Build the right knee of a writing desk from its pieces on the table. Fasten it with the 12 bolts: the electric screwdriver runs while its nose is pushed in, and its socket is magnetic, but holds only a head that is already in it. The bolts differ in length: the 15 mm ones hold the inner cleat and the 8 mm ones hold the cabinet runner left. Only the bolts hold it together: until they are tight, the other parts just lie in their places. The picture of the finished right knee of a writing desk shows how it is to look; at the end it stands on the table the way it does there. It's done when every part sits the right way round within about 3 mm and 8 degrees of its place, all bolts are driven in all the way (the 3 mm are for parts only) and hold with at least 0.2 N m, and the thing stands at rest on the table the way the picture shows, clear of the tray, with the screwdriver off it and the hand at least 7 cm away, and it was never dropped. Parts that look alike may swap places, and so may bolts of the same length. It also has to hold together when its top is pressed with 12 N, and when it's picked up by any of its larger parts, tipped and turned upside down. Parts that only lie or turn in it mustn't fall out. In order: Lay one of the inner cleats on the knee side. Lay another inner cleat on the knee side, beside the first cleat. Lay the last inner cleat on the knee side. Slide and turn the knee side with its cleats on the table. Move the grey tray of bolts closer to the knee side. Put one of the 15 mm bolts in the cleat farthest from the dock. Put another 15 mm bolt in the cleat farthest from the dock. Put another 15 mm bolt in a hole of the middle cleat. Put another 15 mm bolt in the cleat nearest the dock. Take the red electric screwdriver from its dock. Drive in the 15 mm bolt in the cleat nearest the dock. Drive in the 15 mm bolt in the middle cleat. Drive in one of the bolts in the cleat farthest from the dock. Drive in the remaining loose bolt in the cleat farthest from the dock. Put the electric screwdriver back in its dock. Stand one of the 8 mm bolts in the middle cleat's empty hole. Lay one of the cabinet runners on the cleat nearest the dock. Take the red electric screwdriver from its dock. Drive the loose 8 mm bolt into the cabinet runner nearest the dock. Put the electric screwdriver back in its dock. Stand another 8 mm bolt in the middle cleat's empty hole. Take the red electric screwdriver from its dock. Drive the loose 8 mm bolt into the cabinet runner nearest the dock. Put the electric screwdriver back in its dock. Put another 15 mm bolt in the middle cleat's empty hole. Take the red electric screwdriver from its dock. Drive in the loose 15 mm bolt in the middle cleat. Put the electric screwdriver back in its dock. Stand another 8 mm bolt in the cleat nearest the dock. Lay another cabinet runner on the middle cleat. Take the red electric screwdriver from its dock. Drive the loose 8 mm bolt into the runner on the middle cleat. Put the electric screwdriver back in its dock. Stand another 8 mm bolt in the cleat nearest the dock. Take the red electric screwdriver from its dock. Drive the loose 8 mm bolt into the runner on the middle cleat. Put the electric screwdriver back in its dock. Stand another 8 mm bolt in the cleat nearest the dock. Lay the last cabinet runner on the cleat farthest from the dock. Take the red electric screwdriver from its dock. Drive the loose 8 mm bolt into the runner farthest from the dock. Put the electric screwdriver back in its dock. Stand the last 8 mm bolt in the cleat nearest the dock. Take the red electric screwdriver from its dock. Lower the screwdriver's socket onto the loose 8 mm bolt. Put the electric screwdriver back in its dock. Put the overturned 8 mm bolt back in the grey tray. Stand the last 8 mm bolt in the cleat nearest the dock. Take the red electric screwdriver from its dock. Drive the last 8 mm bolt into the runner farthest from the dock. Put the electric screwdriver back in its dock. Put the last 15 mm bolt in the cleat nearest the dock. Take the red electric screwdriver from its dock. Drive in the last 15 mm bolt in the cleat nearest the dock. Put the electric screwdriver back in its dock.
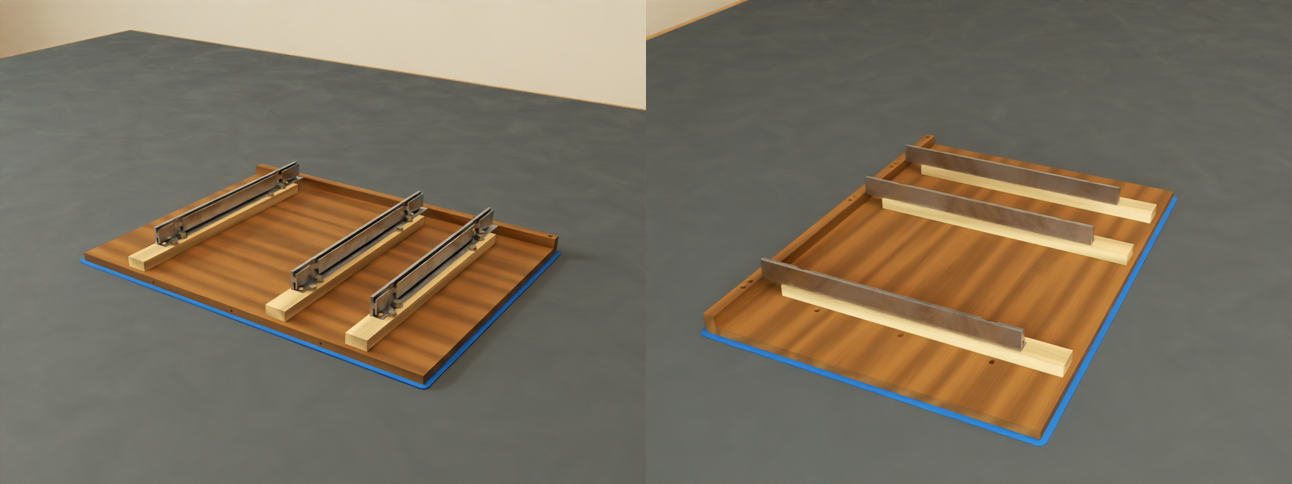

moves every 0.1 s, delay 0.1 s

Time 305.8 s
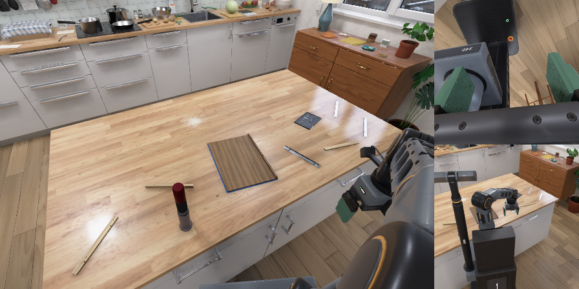C543 R585613314499600500600501507094e531539253

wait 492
B500500501
R498500501500499500500 B503500510
R495500504500498500500 B508500525
R489500508500496500500 B514501542
R486500510500494500500 B518501555
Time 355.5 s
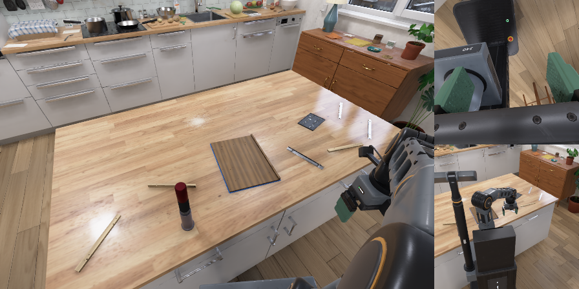C543 R584613315499600500600501508094e531539253

R486500509500494500500 B521501563
R489500506500495500500 B523501568
R492500505500496500500 B524501570
B522501566
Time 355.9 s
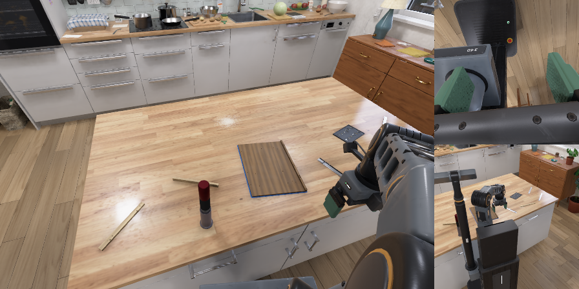C543 R579613318500600500599500516094e531540253

R500500500 B520501559
R504500497500502500500 B516501548
R508500495500504500500 B512501534
R512500492500505500500 B506500517
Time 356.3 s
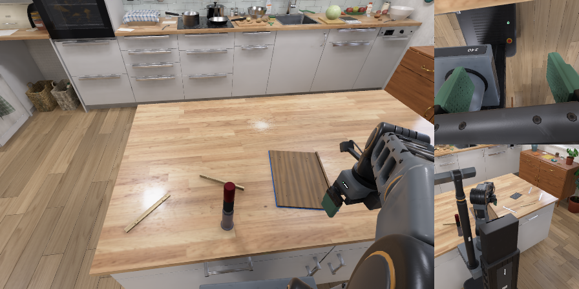C543 R578613318500600500598500517094e532540252

R515500490500506500500
R514500490500506500500
R510500494500504500500
R505500498500502500500
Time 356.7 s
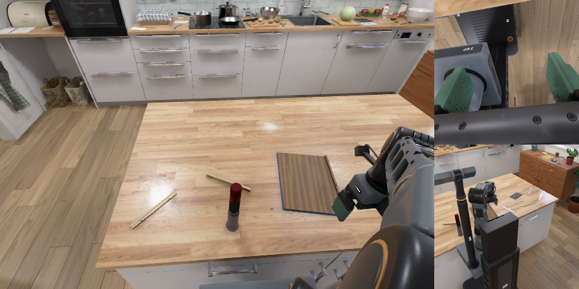C543 R584614315499600500600501509094e531539253

R501499499500501500500
hold
R500500500
hold
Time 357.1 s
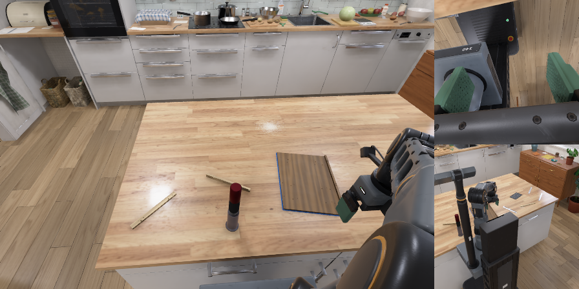C543 R585613314499600500600501507094e531539253

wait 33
R499500500500500500460
R492501502500500500460
R482503503500501500460
R470506504500502500500
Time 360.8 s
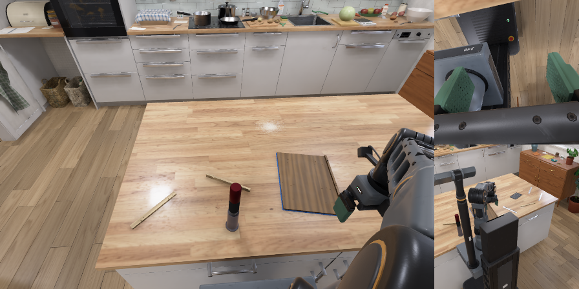C543 R583614315499600500600501507094e531540253

R461508504500503500500
R455509504500504501466
R453509505500505501500
R451509507500506501500
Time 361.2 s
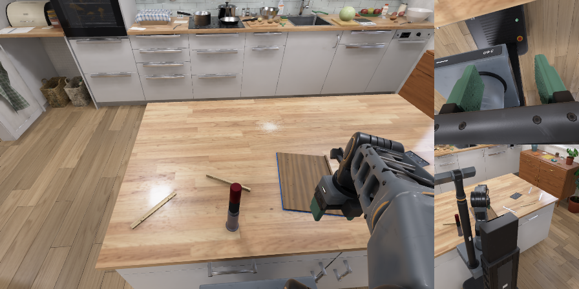C543 R565617316500600499600500501061e530541245

R451510509500507501500
R452510508500507501500
R452510506500507501500
R450511508501508501500
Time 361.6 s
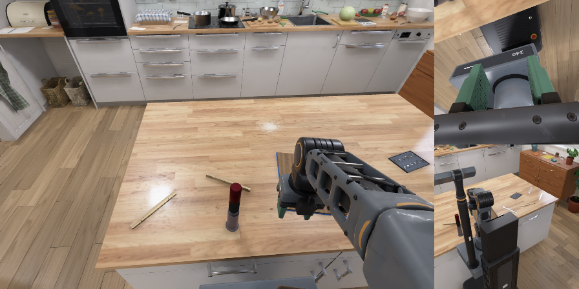C543 R544622320500600499600500491050e537542241

R449513509500508501500
R450515510500509501500
R451516510500509501500
R452516510500509501500
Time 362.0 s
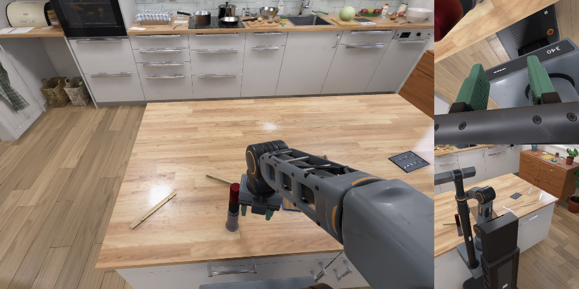C543 R523627323500600499598499479050e543540249

R453517510500509501500
R453518509501509501500
R454518509501509501500
R456517511500509501500
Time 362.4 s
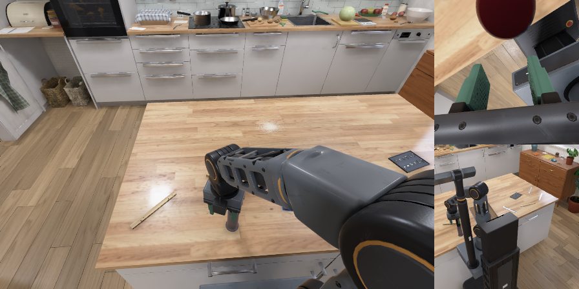C543 R505634327501600500594499467050e539538264

R456517513500509501500
R455517514500509501500
R455518513500508501500
R456519513500508501500
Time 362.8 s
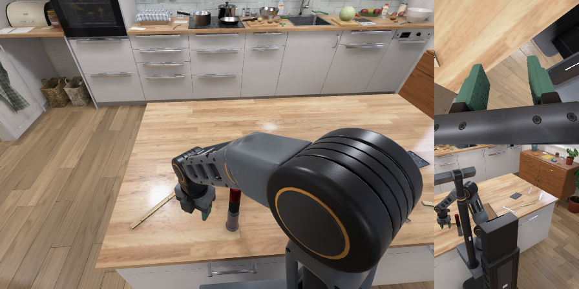C543 R483642332500600500589499453050e527541279

R457520514500508501500
R457520514500508500500
R457521514500508500500
R457522515501507501500
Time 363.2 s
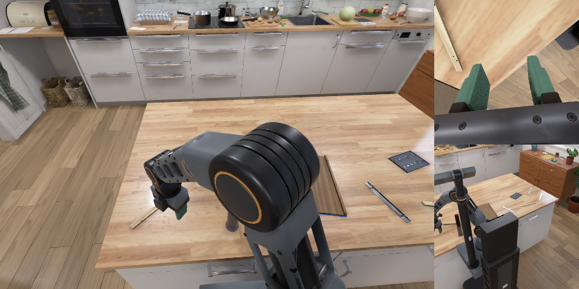C543 R465651338501600499582499443050e513548290

R456522516501507501500
R456522515500506501500
R457523513500505501500
R459522512500505501500
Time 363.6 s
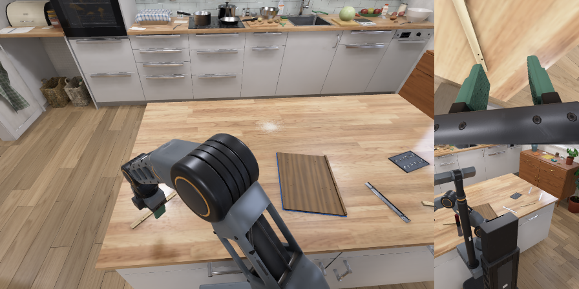C543 R446660344500600500577499436050e499559298

R463520511500504500500
R472516509500503500500
R482511507
R491505504
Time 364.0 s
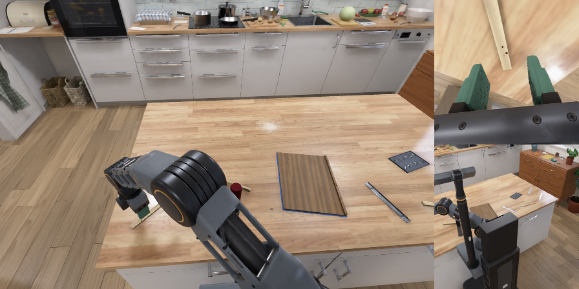C543 R432668348501600499573499432050e489573303

hold
hold
hold
hold
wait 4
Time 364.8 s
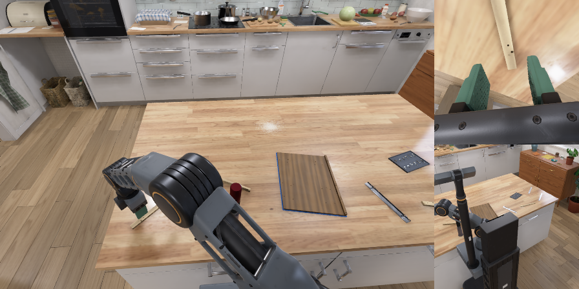C543 R430669348500600500573499432050e487575304

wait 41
R500500500500500500480
R503504503
R506509506
R510516510
R514523513500499501500
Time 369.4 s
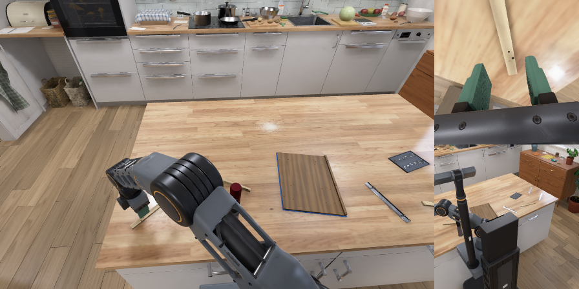C543 R432672350500600500573499432041e487576305

R513526511
R508524506
R503517502501500500500
R501512501
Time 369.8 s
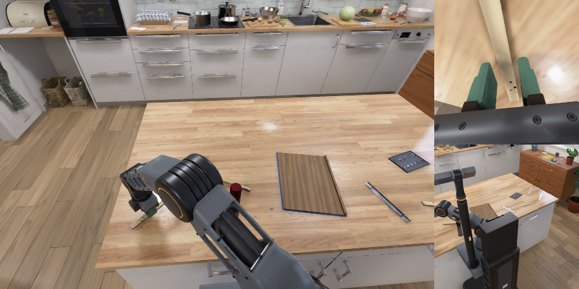C543 R436682354500600499574500432030e487581309

R500507500
hold
hold
hold
hold
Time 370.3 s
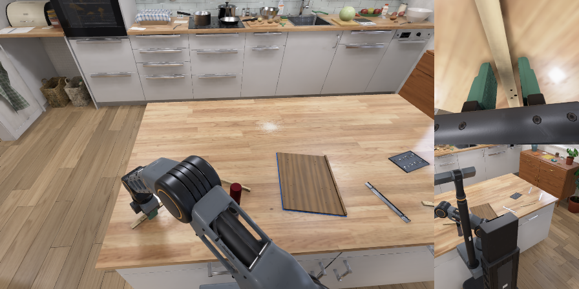C543 R436684354500600500574500432030e487583310

R500500500500500500480
hold
hold
hold
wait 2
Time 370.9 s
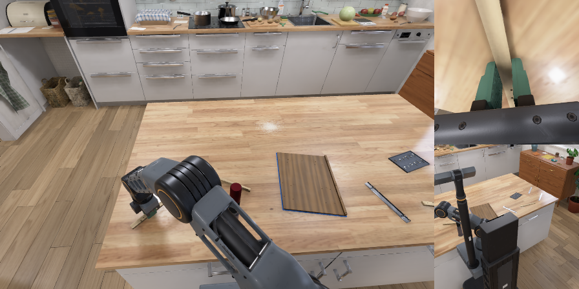C543 R436685354500600500574500432016e487583310

hold
R500500500500500500493
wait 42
R500494501
R501485501
R506477503
R514474505500501500500
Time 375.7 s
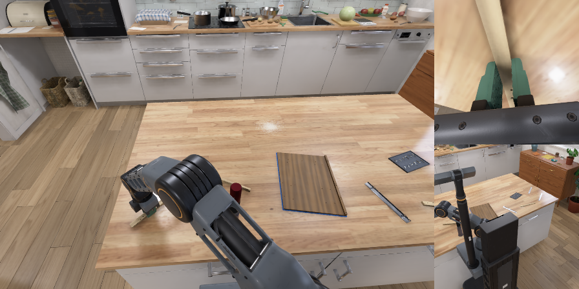C543 R436682354499600500574501432016e487581309

R526477510500503500500
R537483514500505499500
R543488517499507499500
R544491519499507500500
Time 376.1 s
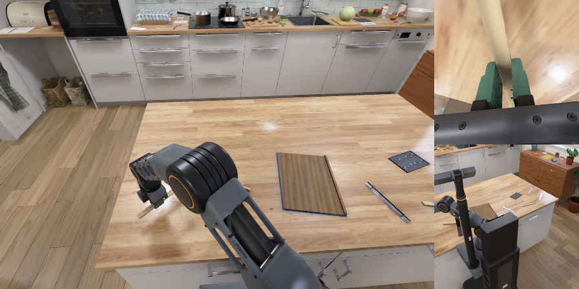C543 R447672358500600500571501429016e495572309

R544493520500508500500
R544494519500509499500
R546493517500510499500
R548493515500510500500
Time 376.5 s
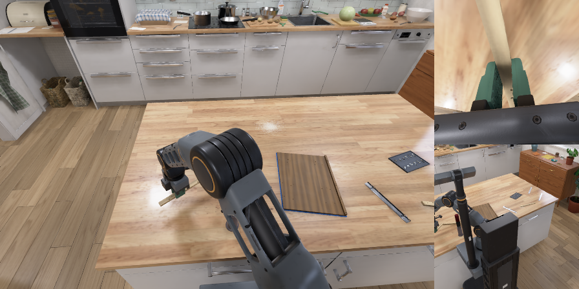C543 R466668367499600500561500421016e505567312

R547493514500510500500
R547494513500511499500
R548495510500511499500
R549495507500511500500
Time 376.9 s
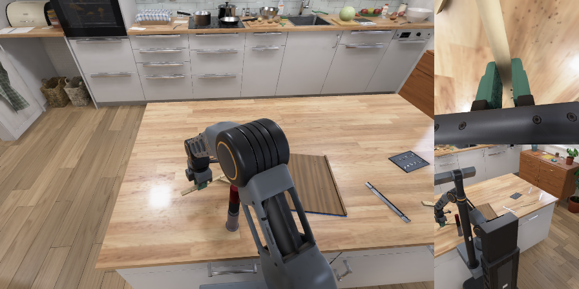C543 R487666373499600500548500412016e515562314

R550496505500512500500
R549498503500512499500
R549499500500512499500
R548499497500511499500
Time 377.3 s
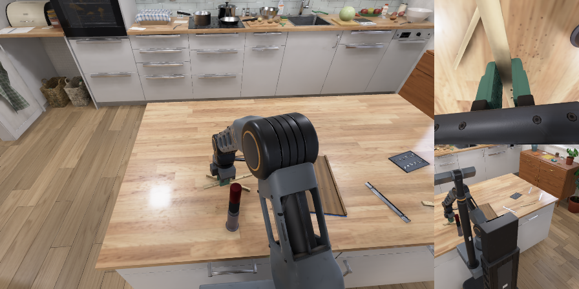C543 R508664376499600500532500405016e526559314

R547500495500511500500
R547500495500511500500
R549502493500511499500
R549504492500510499500
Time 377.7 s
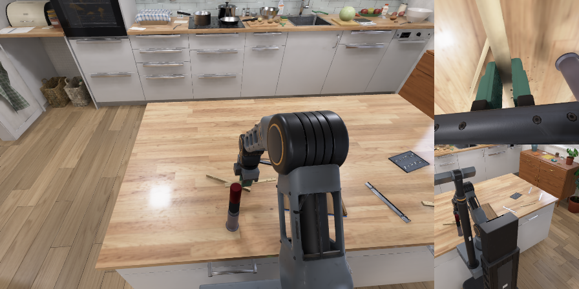C543 R529664374499600500515500401016e535556313

R549504491500510500500
R548503491500509500500
R549503492500509499500
R550504491500508499500
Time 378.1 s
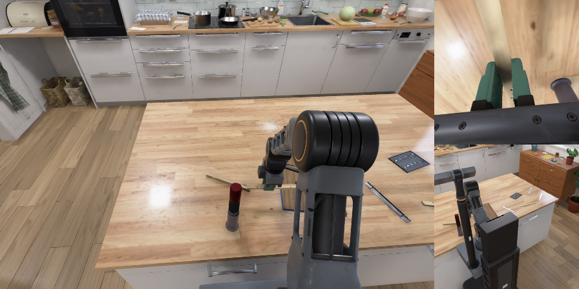C543 R548665371499600500502500400016e545555311

R547504491500507499500
R543502491500505500500
R533501493500503500500
R523501495500502499500
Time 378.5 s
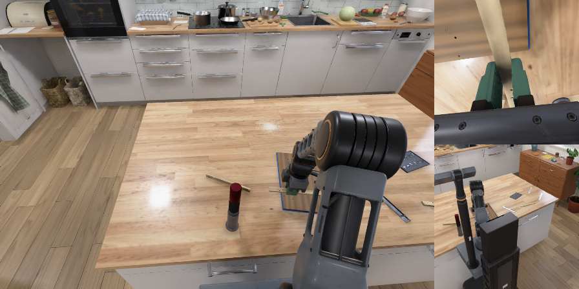C543 R571667366499600500490500401016e554556310

R512501497
hold
hold
hold
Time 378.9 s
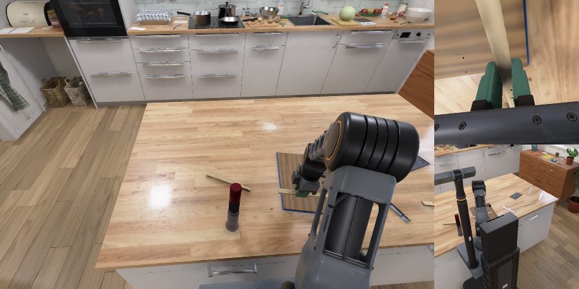C543 R577667365500600500488500401016e557556310

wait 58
R503503502
R507508504
R513515507
R517521509
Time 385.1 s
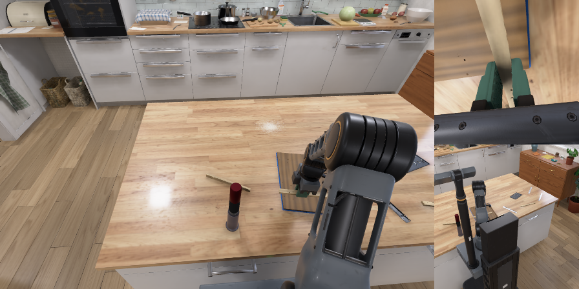C543 R579669366500600500488500401016e558558311

R517522508
R513519506
R508514503501499500500
R503511500
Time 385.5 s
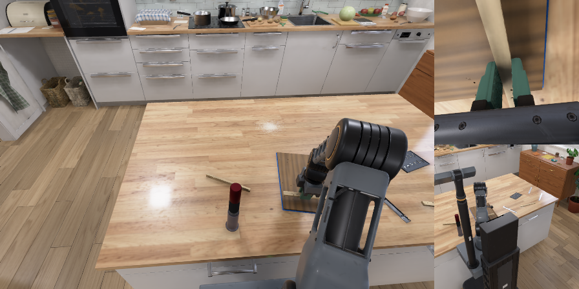C543 R585678369500600500488500401016e563565317

R501507499
hold
hold
hold
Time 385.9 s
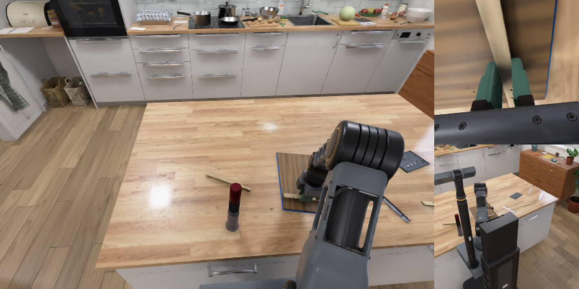C543 R586681369500600501489501401016e564567318

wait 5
R501501500
R501503501
R500504501
R499503500
R499502500
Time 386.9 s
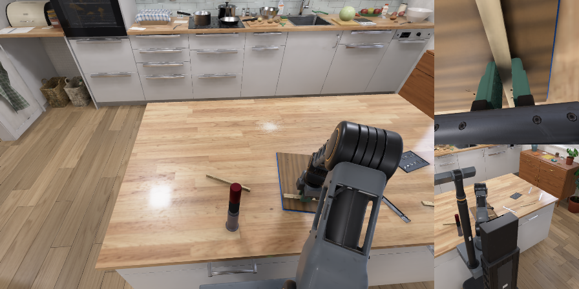C543 R586682369500600501489501401016e564568319

R499503500
hold
hold
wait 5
R499502501
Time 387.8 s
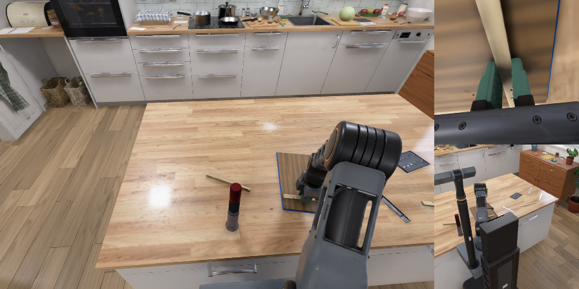C543 R586682369500600500489500401016e564568319

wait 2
R499502500
R499502499
hold
R500502499
R501502499
hold
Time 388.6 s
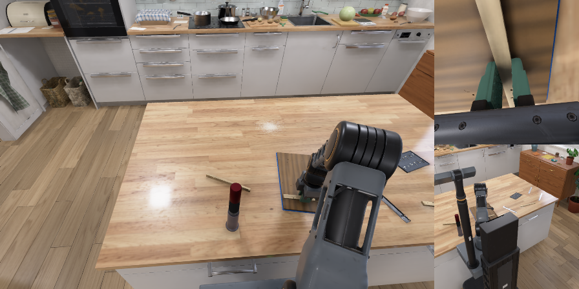C543 R586683369500600501489501401016e564568319

R501502501
hold
hold
R499502502
R499502501
R500502500500499499500
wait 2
